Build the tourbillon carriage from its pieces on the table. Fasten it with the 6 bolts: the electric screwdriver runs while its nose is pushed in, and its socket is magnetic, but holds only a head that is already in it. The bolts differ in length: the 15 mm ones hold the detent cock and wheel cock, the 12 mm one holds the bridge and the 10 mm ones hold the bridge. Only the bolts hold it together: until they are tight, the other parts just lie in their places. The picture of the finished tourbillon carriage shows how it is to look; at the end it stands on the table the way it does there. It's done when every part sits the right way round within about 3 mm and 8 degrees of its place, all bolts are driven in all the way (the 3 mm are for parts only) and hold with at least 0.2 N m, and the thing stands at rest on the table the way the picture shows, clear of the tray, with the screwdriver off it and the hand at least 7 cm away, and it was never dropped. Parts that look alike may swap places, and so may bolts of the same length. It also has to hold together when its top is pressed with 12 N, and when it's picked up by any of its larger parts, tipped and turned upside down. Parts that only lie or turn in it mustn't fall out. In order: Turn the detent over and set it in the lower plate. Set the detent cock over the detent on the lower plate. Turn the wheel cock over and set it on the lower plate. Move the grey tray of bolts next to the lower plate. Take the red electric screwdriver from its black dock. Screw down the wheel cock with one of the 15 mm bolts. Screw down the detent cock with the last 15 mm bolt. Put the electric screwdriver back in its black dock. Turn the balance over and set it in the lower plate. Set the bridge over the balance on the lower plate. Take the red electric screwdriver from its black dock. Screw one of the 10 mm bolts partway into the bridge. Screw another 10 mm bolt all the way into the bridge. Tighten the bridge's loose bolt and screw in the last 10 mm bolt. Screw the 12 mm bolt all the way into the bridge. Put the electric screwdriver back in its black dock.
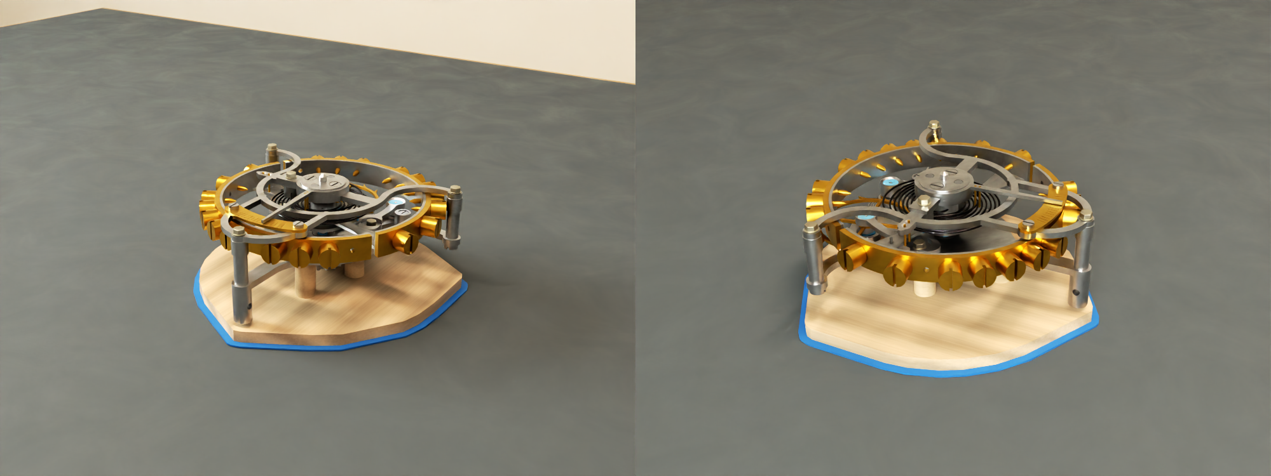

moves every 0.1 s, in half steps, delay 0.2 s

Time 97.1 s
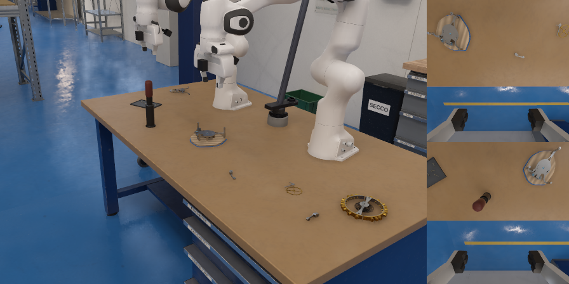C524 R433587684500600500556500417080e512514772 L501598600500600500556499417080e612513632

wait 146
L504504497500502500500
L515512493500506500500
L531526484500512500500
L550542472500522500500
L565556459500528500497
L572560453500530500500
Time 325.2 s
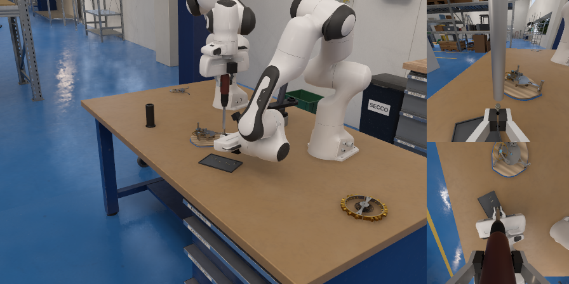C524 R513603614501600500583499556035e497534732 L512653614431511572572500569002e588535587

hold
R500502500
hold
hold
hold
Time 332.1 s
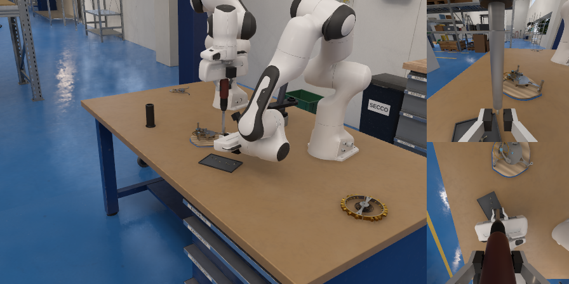C524 R512606614501600500583499556035e502533732 L512653614431511572572500569014e588535587

R500478500
hold
hold
hold
Re510498500 Le493498507
hold
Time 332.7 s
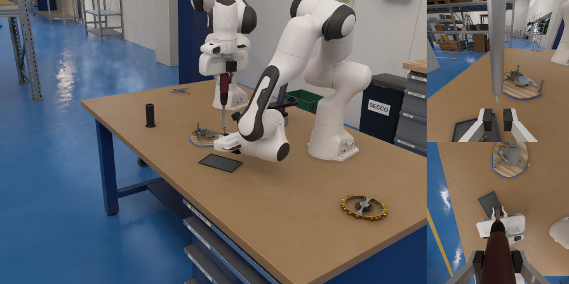C524 R512601614501600500583499556035e503532733 L512653614431511572572500569014e588535587

R502496500
hold
R500498500
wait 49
R500498502
R495500515 L508500490498500500500
R488504531 L517498480493500497500
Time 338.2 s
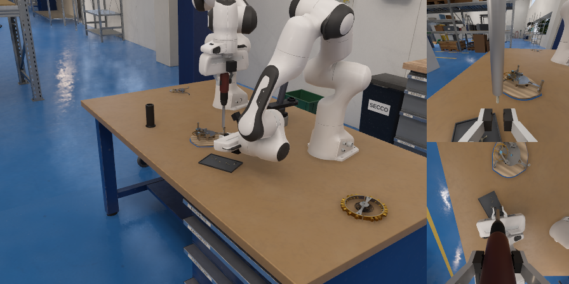C524 R512601614501600500583499556035e504531733 L512653614431511572572500569014e587535588

R475510560 L524504465475502485500
R466514586 L526512458453504470504
R461514601498500500500 L521518461435508460500
R460516606 L513522471428510453500
R457520604500500500500 L504522479423514450500
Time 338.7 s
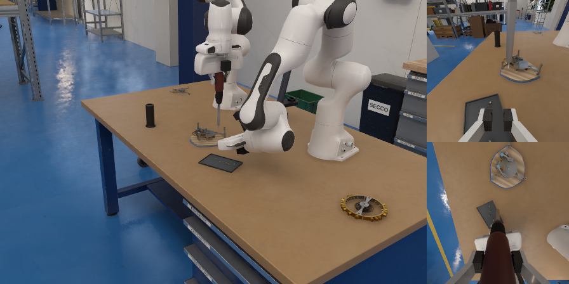C524 R506604631501600499583500556035e507522747 L518655606438542566575507566018e591526600

R460522598 L500520480424514448500
R471524571500502500500 L497516484434514454500
R485526540 L496514489446512462500
R492530524 L498516490455510466503e474504534
R495528515 L498520490457510470500e467506539
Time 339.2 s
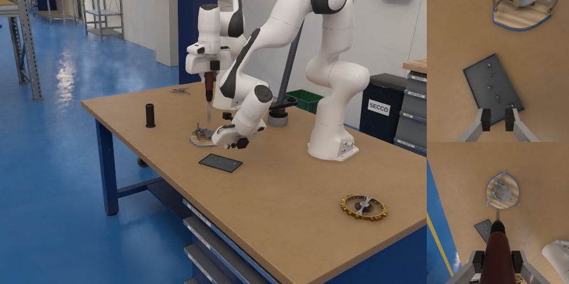C524 R498610651501600498583500556035e517515762 L519660601472591531586508551018e589521615

R498528509 L498526492459512469500
R502528500 L498532492461512469495e454518548
R504520499 L501534494471508477500
L502534498
R500498500 L502524498
